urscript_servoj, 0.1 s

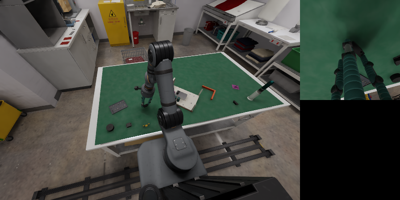R joints -2 -4 30 132 30 20 38, 512 89 50, 5 18 -98, -94 -31 -11, 55. Torso joints 700. Base. Camera 12 152 765, 58 -13 -80, -22 -98 0
servoj([-0.0400, -0.0647, 0.5170, 2.2975, 0.5261, 0.3525, 0.6645])
rq_move(145)
set_torso([0.700])
set_base([0.000, 0.000, 0.0000])

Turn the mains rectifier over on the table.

servoj([0.2975, -0.4498, 0.5374, 2.3141, 1.0010, 0.3792, 0.0537])
rq_move(160)
